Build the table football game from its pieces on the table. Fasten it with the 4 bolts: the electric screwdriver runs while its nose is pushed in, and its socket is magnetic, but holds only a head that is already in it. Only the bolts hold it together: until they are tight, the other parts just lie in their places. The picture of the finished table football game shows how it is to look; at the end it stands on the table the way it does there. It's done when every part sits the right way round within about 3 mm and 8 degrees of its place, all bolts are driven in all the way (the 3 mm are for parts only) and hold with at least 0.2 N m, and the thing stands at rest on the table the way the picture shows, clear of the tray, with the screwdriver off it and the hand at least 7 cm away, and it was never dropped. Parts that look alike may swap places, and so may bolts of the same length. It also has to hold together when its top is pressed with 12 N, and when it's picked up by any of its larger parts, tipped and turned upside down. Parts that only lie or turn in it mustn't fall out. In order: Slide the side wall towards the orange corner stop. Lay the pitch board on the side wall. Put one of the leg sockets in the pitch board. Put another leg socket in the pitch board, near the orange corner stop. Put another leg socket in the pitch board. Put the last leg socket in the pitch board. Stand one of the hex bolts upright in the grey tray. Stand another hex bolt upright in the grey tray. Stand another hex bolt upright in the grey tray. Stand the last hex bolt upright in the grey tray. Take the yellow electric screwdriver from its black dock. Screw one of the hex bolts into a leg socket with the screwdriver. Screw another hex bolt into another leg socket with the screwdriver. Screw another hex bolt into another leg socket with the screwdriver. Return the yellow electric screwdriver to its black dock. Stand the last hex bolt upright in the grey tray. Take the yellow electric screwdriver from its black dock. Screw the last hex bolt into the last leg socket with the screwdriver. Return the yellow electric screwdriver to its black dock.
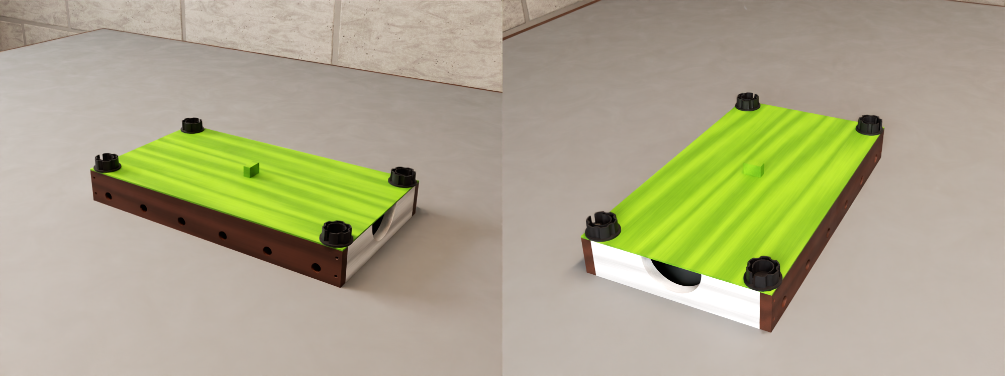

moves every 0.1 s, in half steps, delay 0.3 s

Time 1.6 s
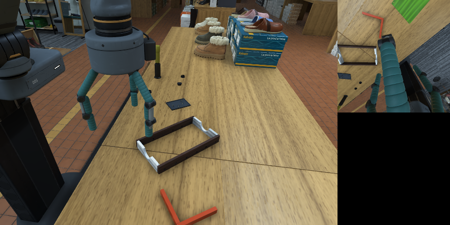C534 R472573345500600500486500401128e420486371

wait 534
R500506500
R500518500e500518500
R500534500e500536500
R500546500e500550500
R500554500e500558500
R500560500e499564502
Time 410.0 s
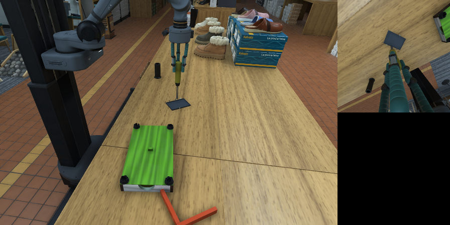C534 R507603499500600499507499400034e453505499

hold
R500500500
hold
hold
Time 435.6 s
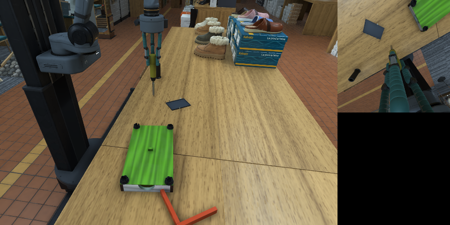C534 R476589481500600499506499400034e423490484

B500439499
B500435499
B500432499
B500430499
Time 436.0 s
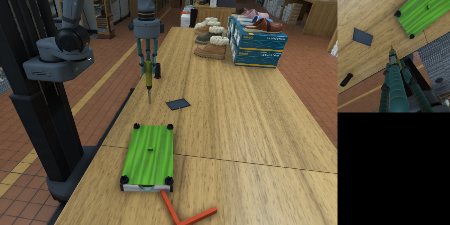C534 R473589458500600499506499400034e420490462

B500429499
B500429499
B500429499
B500429499
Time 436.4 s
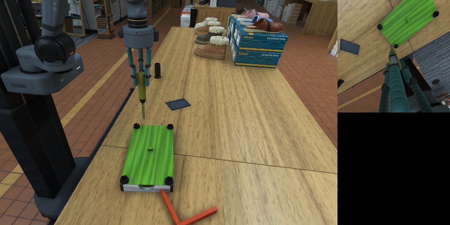C534 R469589428500600500506500400034e416490433

B500432499
B501436499
B501440499
B500444499
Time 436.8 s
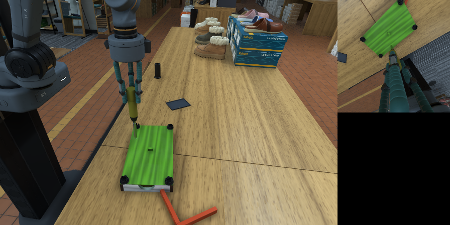C534 R464589397500600500505500400034e411490402

B500450499
B500456499
B500463499
B501470499
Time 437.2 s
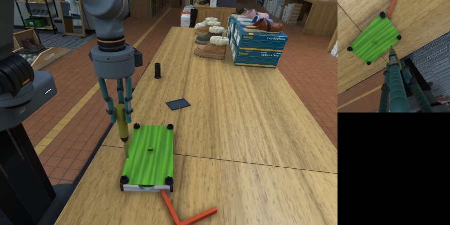C534 R461589371500600500505500400034e408490376

B501478500
B500485500
hold
hold
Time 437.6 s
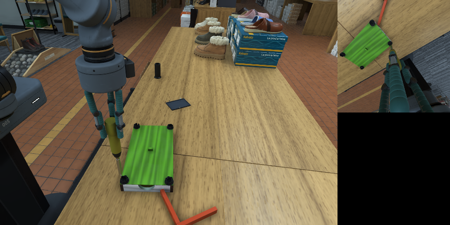C534 R459589356500600500505500400034e406490359

hold
hold
hold
hold
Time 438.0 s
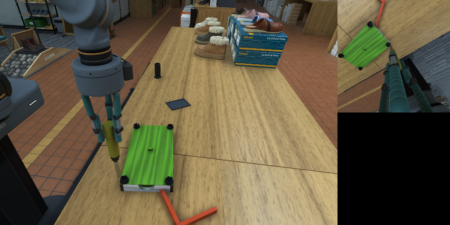C534 R458589354500600500505500400034e405490355

hold
hold
hold
hold
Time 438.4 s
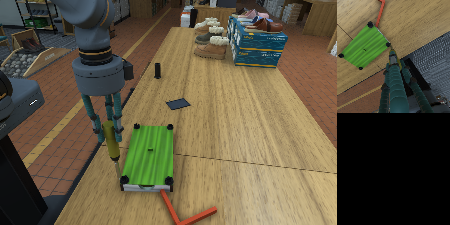C534 R458589354500600500505500400034e405490356

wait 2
R501498504
R503498516500498500500
R507502523
R506514521500498500500
R503518511
R499512504
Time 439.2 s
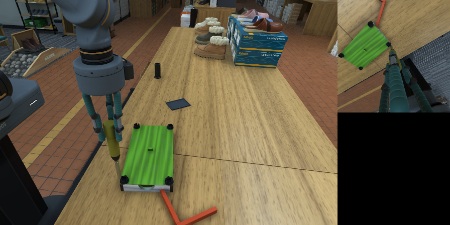C534 R459589355500600500505500400034e405490356

hold
hold
hold
hold
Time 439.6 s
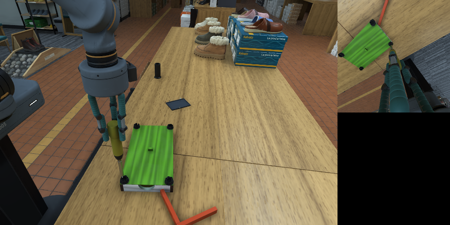C534 R460592358500600500506500400034e407491357

hold
hold
hold
hold
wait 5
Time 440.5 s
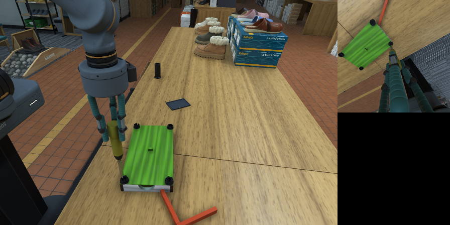C534 R460592358500600500506500400034e407491357

hold
hold
hold
hold
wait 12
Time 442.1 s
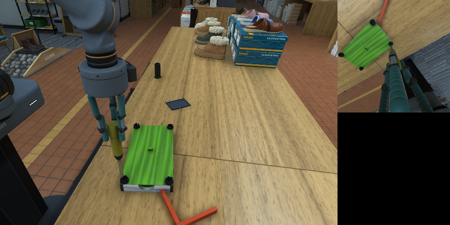C534 R460592358500600500506500400034e407491357

hold
hold
hold
hold
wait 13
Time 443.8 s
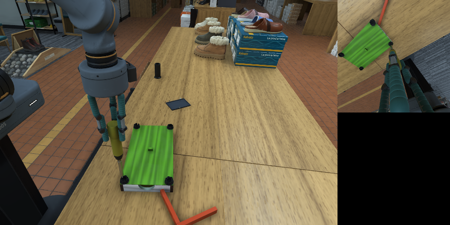C534 R460592358500600500506500400034e407491357

hold
hold
hold
hold
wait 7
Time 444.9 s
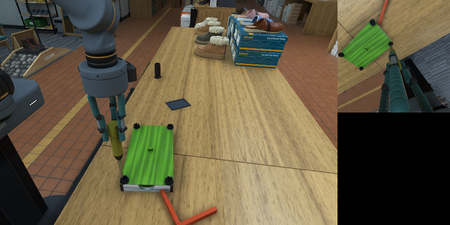C534 R460592358500600500506500400034e407491357

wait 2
R501504503
R501508503497500501500
R501510503
R500510500
R498506499
R498502499
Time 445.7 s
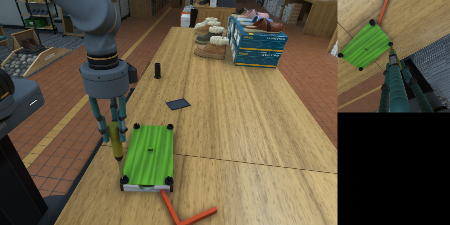C534 R460593358499600499506499400034e408491358

hold
hold
hold
R500498500
hold
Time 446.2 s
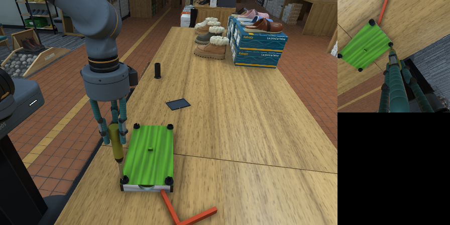C534 R460595358499600499506499400034e409492358

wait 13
R497500497503500499500
R497500495
hold
hold
hold
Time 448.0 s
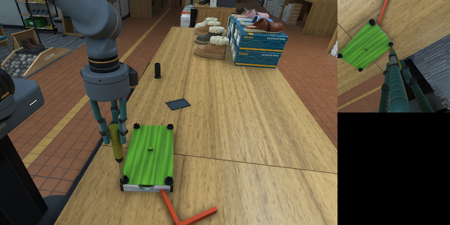C534 R460595358500600499506499400034e409492358

hold
hold
hold
hold
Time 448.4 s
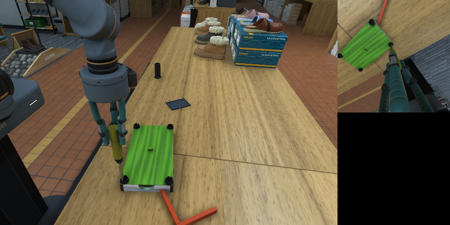C534 R460595358500600500506500400034e409492357

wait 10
R500502500
R500504500
R500504500
R498504499
hold
hold
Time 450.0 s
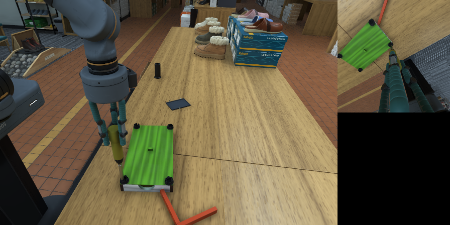C534 R460596358500600500506500400034e409492357

hold
hold
hold
hold
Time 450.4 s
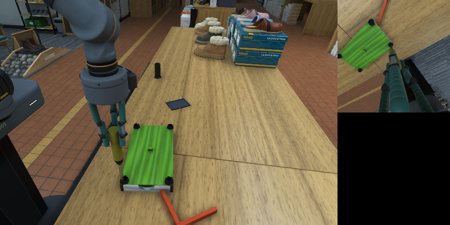C534 R460597358500600500506500400034e409492357

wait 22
R501498503
R503498505497500501500
hold
hold
hold
hold
hold
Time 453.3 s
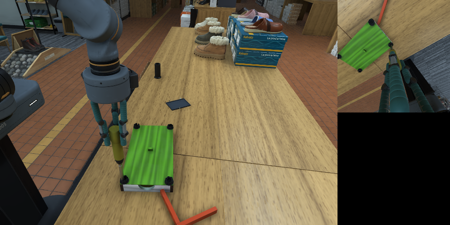C534 R460597358499600498506498400034e410492358

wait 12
R500500500
R500508500
R498514499
R498514499
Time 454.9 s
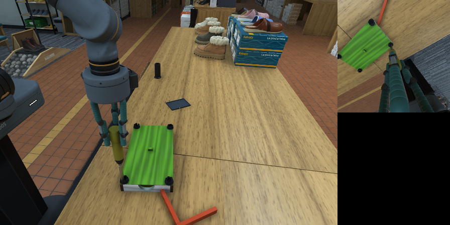C534 R460597358499600499506499400034e410492358

R500508500
R500504500
hold
hold
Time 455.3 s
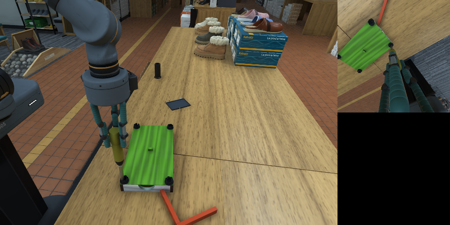C534 R460598358500600499506499400034e411492358

hold
hold
hold
hold
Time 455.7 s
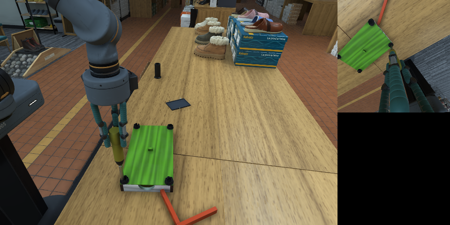C534 R460598358500600499506499400034e411492358

hold
hold
hold
hold
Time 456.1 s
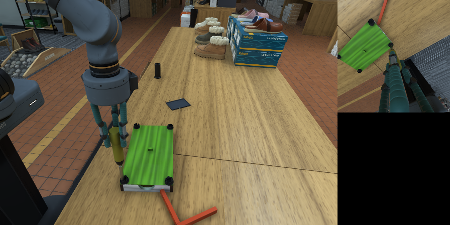C534 R460598358500600499506499400034e411492358

hold
hold
R500506500
hold
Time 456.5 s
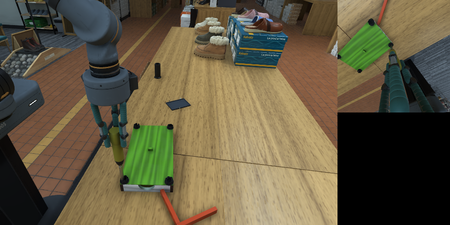C534 R460598358500600499506499400034e411492358

hold
R500506500
hold
hold
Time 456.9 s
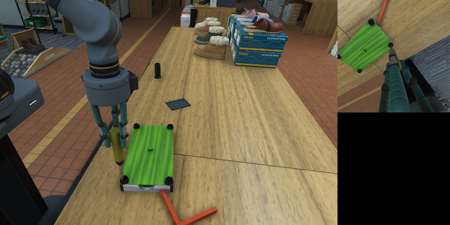C534 R460598358499600499506499400034e411492358

hold
R498506499
hold
hold
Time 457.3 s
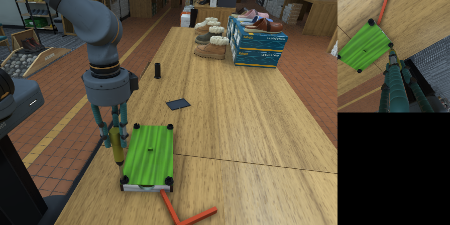C534 R460598358499600499506499400034e411492358

R500506500
hold
hold
hold
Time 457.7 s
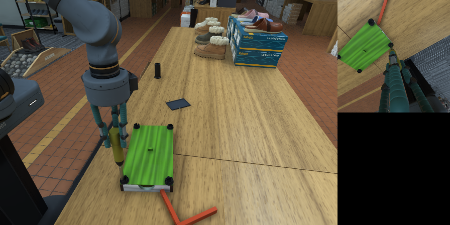C534 R460598358500600499506499400034e411492358

R500506500
hold
hold
R498506499
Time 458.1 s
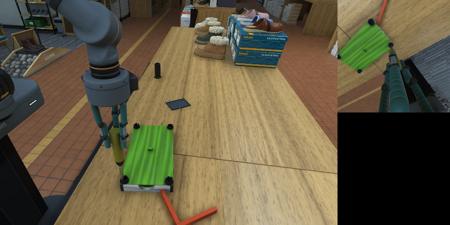C534 R460598358499600499506499400034e411492358

hold
R500506500
R500506500
hold
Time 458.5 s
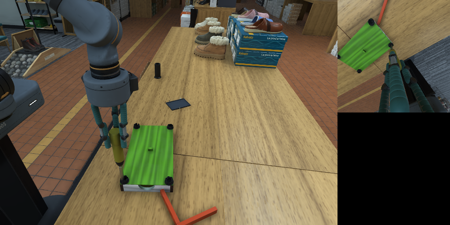C534 R460599358500600499507499400034e411492358

hold
hold
hold
R500508500
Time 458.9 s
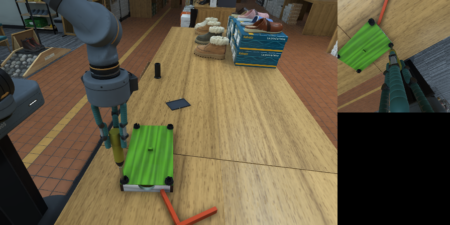C534 R460599358500600498508498400034e411492358

hold
R500506500
hold
hold
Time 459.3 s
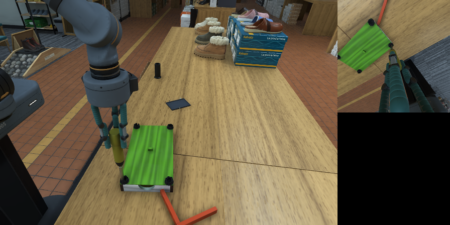C534 R460599358500600498506499400034e411492358

hold
hold
hold
Re506496521
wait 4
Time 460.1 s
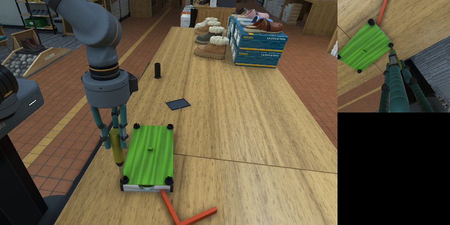C534 R460599358500600499506499400034e412492359

hold
hold
hold
hold
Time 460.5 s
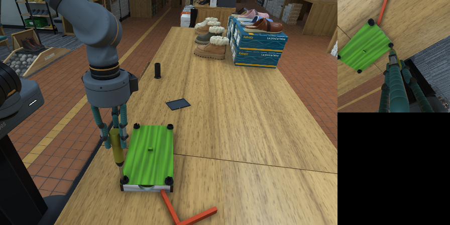C534 R460599358500600499506499400034e412492361

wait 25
R498504499
R498498499
R503496499499500504500
R513498500499500510500
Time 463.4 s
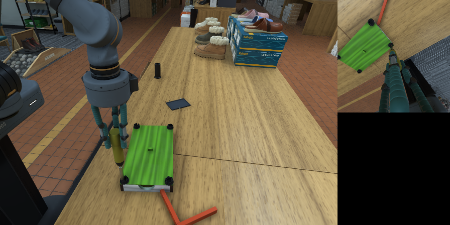C534 R460599358500600499506499400034e412492361

R523498499499500516500
R534500498498500520500
R540502498499500523500
R542506499499500523500
